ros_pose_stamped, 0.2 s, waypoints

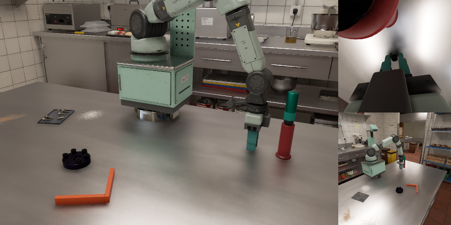R 157 442 18, 0 0 -100, 100 0 0, 24. Camera 1084 568 480, -84 -40 -36, -42 91 0
pose: {position: {x: 0.1569, y: 0.4421, z: 0.0178}, orientation: {x: 0.708, y: 0.706, z: -0.003, w: 0.000}}
gripper: {position: 0.0242}

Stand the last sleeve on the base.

pose: {position: {x: 0.1566, y: 0.4421, z: 0.0156}, orientation: {x: 0.708, y: 0.706, z: -0.003, w: 0.000}}
